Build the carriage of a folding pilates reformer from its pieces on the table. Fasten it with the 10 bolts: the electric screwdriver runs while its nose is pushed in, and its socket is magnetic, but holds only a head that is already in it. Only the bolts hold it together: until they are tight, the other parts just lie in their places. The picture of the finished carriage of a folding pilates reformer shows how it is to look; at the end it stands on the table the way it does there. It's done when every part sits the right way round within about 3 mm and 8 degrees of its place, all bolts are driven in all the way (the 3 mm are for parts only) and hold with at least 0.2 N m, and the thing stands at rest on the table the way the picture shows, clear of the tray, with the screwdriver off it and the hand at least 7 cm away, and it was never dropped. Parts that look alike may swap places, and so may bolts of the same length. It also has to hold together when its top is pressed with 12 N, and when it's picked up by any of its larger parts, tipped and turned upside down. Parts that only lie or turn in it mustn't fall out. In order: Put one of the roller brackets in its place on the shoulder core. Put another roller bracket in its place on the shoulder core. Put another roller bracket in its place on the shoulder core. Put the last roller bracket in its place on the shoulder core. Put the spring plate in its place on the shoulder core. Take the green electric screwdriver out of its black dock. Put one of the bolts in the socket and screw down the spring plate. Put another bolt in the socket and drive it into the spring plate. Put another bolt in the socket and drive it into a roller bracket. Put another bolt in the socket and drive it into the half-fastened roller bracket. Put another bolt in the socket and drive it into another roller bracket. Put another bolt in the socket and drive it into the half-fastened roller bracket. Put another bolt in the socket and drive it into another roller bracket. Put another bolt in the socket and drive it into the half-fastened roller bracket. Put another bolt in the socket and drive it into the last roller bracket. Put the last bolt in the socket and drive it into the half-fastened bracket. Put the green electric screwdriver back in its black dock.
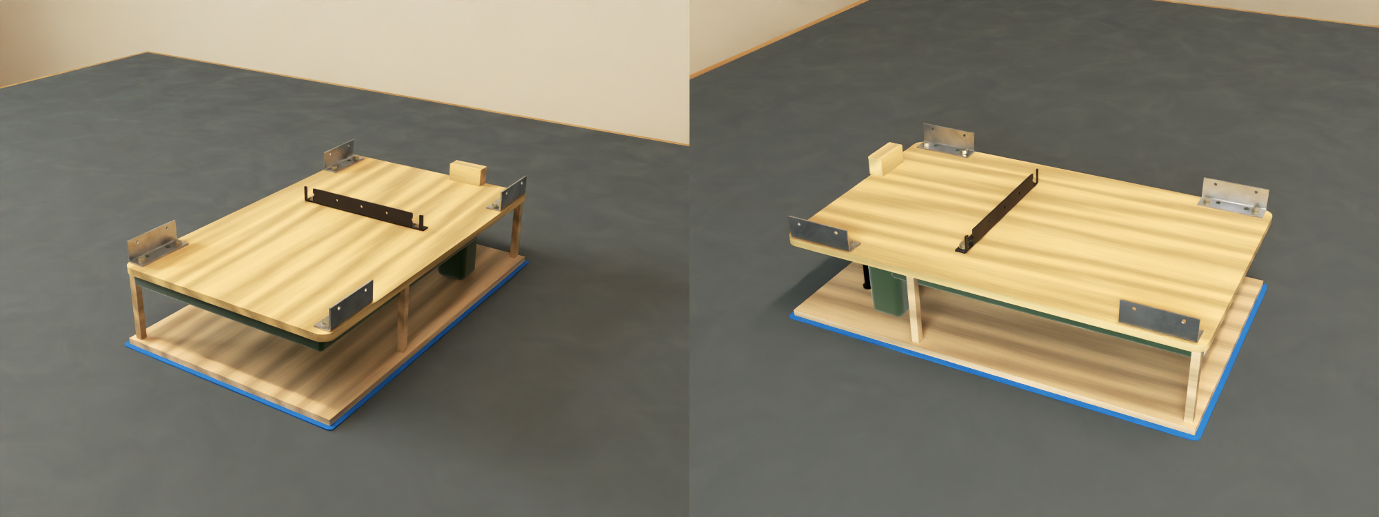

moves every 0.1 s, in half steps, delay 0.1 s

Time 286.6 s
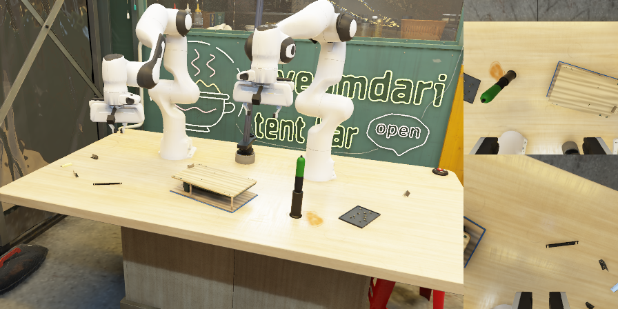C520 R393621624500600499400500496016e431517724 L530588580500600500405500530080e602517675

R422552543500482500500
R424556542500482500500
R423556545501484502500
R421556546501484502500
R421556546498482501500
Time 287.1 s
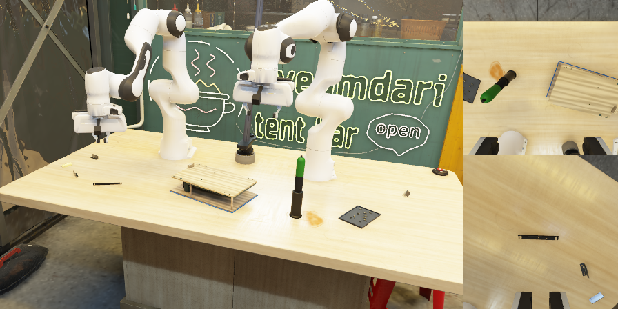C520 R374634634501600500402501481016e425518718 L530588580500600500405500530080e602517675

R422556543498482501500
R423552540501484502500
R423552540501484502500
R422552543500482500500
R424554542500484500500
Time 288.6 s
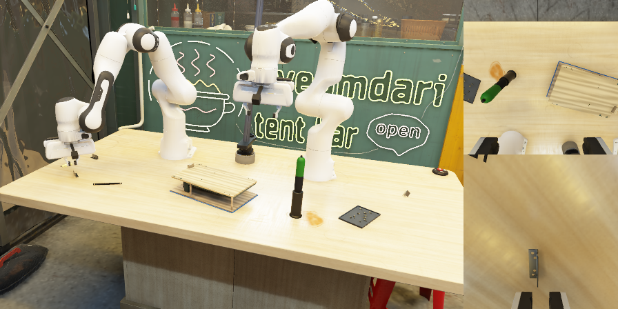C520 R332669657500600500414500449016e401534694 L530588580500600500405500530080e602517675

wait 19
R501504502
R501512502
R501524504
R503534503502502499500
R503536503
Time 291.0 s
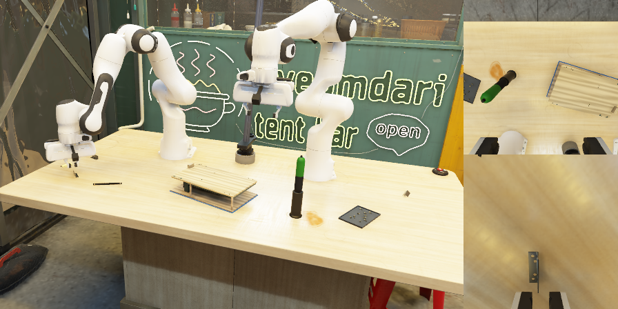C520 R332672657500600500414500450016e399535693 L530588580500600500405500530080e602517675

R504532501
R501522502
R501516502
R500510500
R502508499
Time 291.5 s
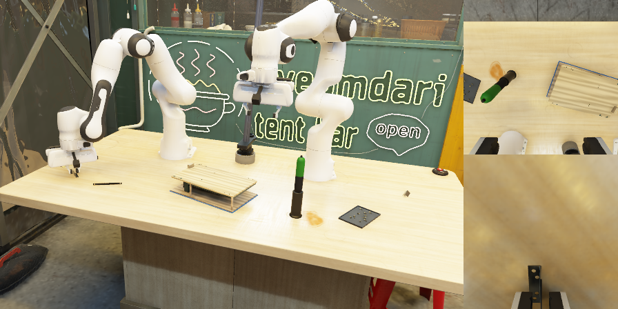C520 R333679658500600501413500450016e396539690 L530588580500600500405500530080e602517675

R500504500
hold
R500502500
R500504500500500500496
hold
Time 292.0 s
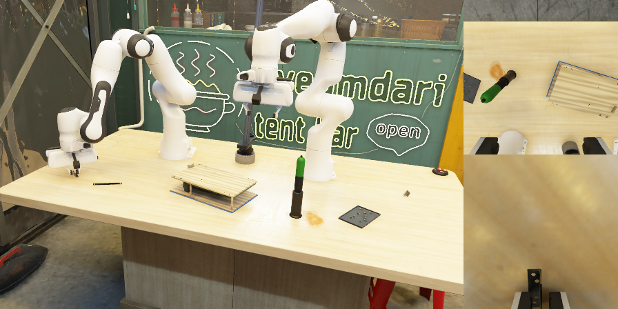C520 R333680658500600500413500450016e395540690 L530588580500600500405500530080e602517675

R500500500500500500496
R500500500500500500497
hold
R500500500500500500497
hold
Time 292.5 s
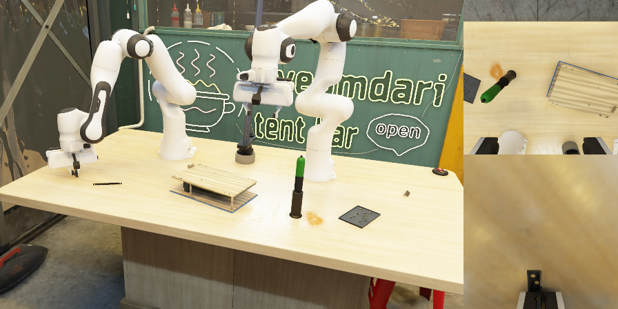C520 R333680658500600500413500450008e395540689 L530588580500600500405500530080e602517675

hold
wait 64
R500496500
R502490499
R506480498
R511474496500498500500
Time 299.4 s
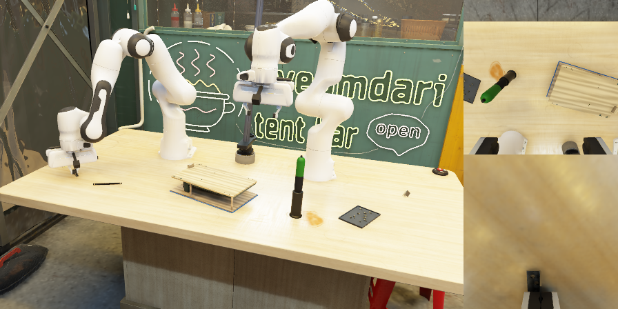C520 R333679658500600500413500450001e396539690 L530588580500600500405500530080e602517675

R523468492
R536468489500496500500
R553468483500494500500
R567470478500492500500
R583474472500490500500
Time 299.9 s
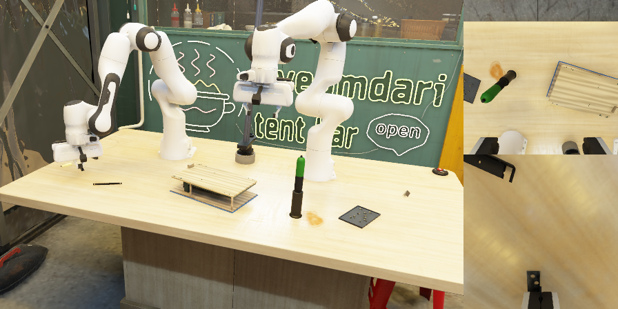C520 R343671655500600500415500447001e403533694 L530588580500600500405500530080e602517674

R593480469502490499500
R595484463501488497500
R591484459499488498500
R589482453500488500500
R590482448500488500500
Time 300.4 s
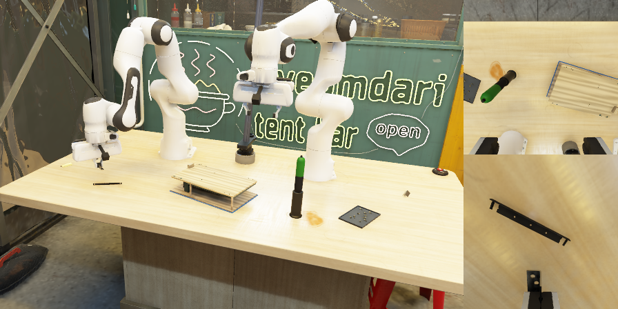C520 R364666647500600500420500440001e414527698 L530588580500600500405500530080e602517674

R587482447500490500500
R588482449499490498500
R591482450501488497500
R592482454500488500500
R595482462500490500500
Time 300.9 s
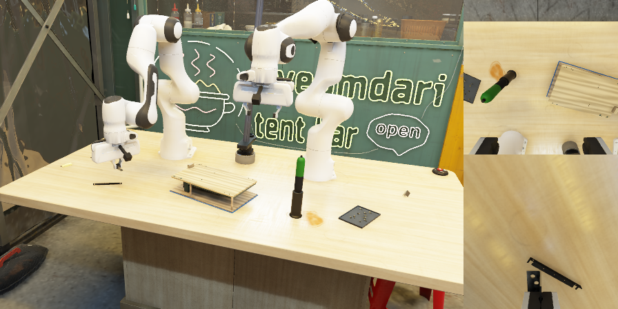C520 R391661632500600500427500432001e423524699 L530588580500600500405500530080e602517674

R595482470499490498500
R594484470499490498500
R593486475500490500500
R596484478500490500500
R600482483499488498500
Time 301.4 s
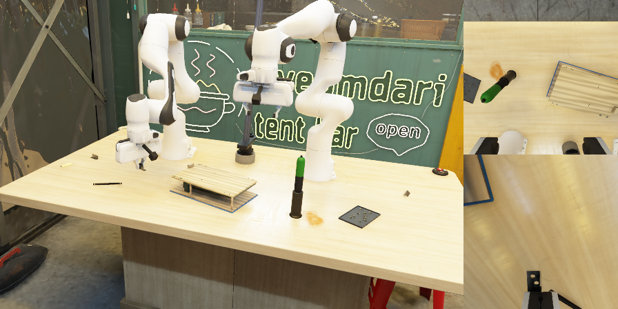C520 R416657624499600500433500425001e430522702 L530588580500600500405500530080e602517674

R601484491499488498500
R601484498500490500500
R594488502500490500500
R584494502499490498500
R566502502499492498500
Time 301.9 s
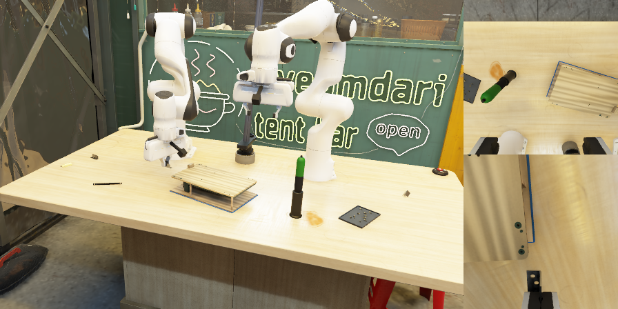C520 R440653623499600500440499420001e436521705 L530588580500600500405500530080e602517674

R551508501500494500500
R532512501500496500500
R522514501
R509514501
R502510499
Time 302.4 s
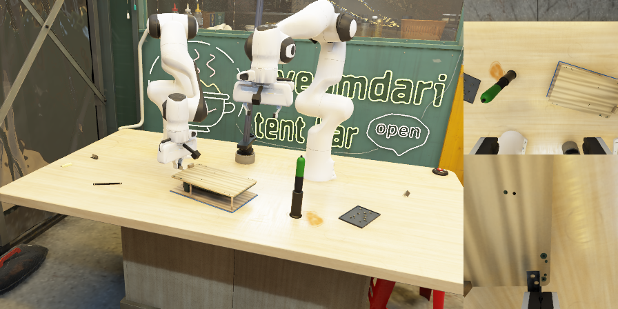C520 R452655623500600500444499417001e439522703 L530588580500600500405500530080e602517675

R497506499
hold
R500500500
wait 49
R499504498
R497508497
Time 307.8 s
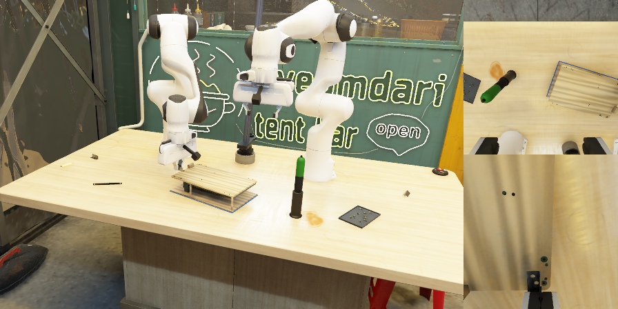C520 R452656623500600499444499417001e439522702 L530588580500600500405500530080e602517674

R494516494502500499500
R492520490
R493524492e508512474
R495520493
R499516496500498500500
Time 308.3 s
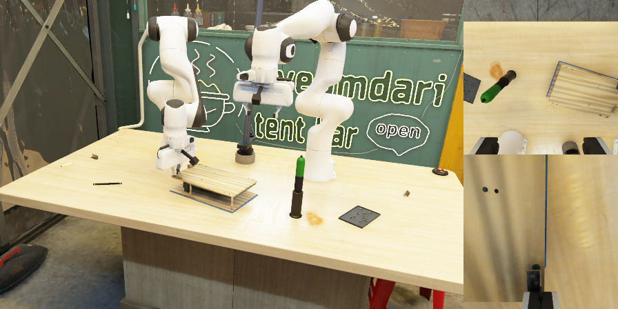C520 R451661621500600501444501417001e439524697 L530588580500600500405500530080e602517675

R499512498
R500508500
R500504500
hold
hold
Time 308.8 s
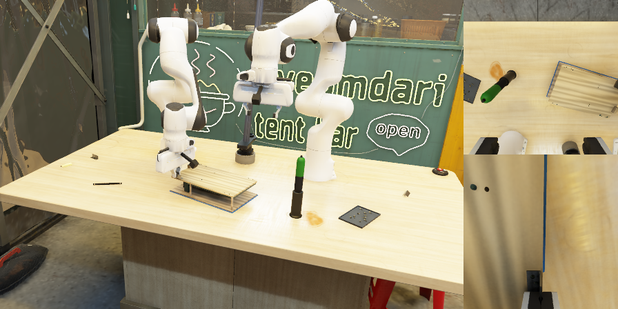C520 R451663621500600501445501417001e440526694 L530588580500600500405500530080e602517675

hold
hold
hold
hold
hold
hold
R500502500500500500515
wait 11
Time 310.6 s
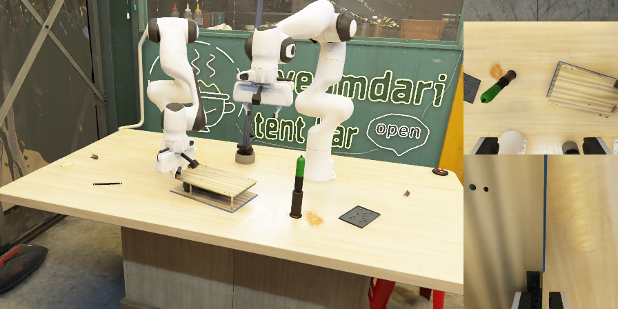C520 R451664621500600501445501417016e440526694 L530588580500600500405500530080e602517675

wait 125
R500496500 L504502499
R500490500 L510506498500498500497
R494482500 L525514497501494502507
R485478501 L537520497501490502490
R474474503 L553528494503486501504
R461474503 L565534491503482503490
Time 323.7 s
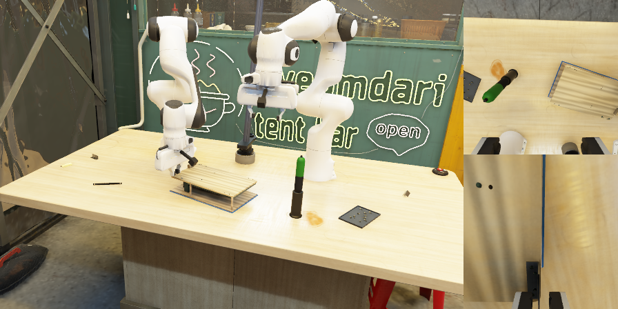C520 R450661621500600500445500417016e439524697 L534590580499600501404499527077e604517676

R443480506500502500500 L579540490503480503500
R424488508 L586542490503478503493
R410494509500502500500 L593544488503478503500
R401500514 L595546487503478503500
R399504520500502500500 L598544488503480501500
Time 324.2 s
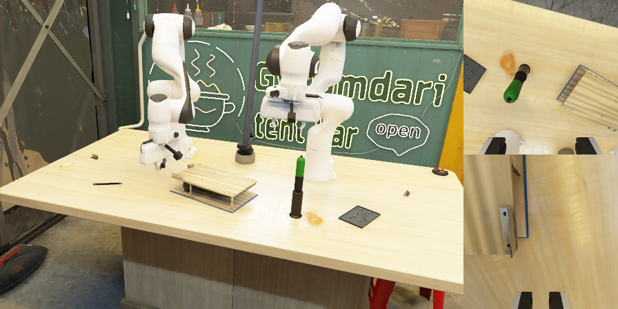C520 R432656623500600500444500417016e434522702 L556601577496600503400496508066e608517680

R398506524 L599544492503480501500
R402504529 L599540492503480501500
R403504537501502502500 L597540491503482501503
R405506543 L595538493503484501500
R407508544500502500500 L596534495503484501500
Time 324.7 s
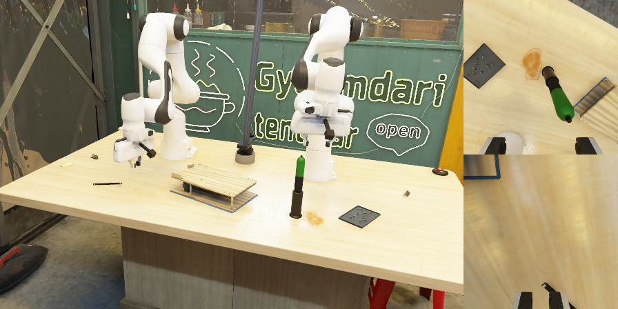C520 R406657630500600500443500418016e428522704 L582612575493600505401493489066e611517681

R408508546 L598534494503482501495
R407508548 L597534493504482501500
R409506554501504502500 L597536497504482501500
R414502561 L597534503503484501500
R421502569 L595532510503484501500
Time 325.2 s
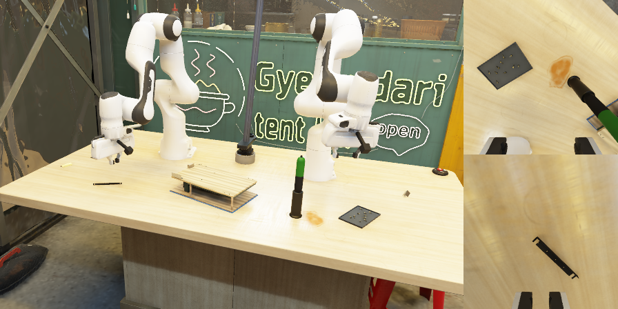C520 R383659641501600500443500418016e422522705 L605621574490599507403492475064e612517677

R425504574 L592532518504484501500
R428506577500502500500 L590532525504484499500
R431504580 L589534534504484499500
R435504585 L589534540503484501500
R438504586501502502500 L588534543503484501500
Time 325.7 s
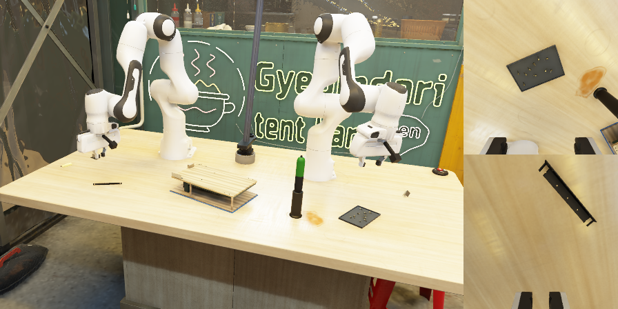C520 R361660662500600500441500419016e417522710 L632630580488599509409492460064e614517674

R442506587 L588534545504484499500
R447506589500502500500 L589534547506486498500
R452506592500502500500 L590534548504484501500
R458506596 L586534550504484501500
R465508598501502502500 L583534553504484501500
